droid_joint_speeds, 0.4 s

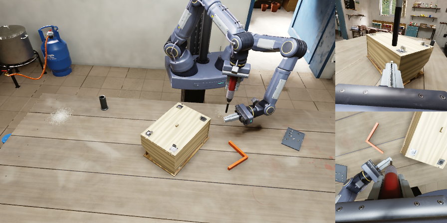R joints -56 42 -42 81 9 74 43, 470 -20 366, -1 0 -100, -43 -90 0, 32. L joints 11 68 1 97 76 63 16, 470 -10 158, 8 -98 -15, -100 -8 0, 2. Torso joints 590. Base. Camera 1309 -475 1033, -73 14 -67, 18 98 1

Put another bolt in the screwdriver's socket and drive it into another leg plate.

[0.01, 0.01, 0.01, 0.02, 0.01, -0.03, 0.00, 0.80, 0.00, 0.00, 0.00, 0.00, 0.00, 0.00, 0.00, 1.00, 0.000, 0.000, 0.000, 0.000]
